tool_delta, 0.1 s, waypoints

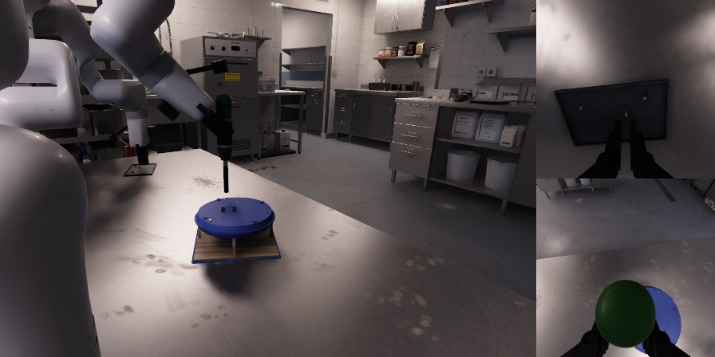R -105 105 696, 64 70 30, 42 1 -91, 33. L -468 298 1189, 2 100 0, -10 0 99, 10. Camera 343, 0 30 95, 100 -1 0

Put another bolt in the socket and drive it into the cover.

R500500500499500500467 L501500502500500497500
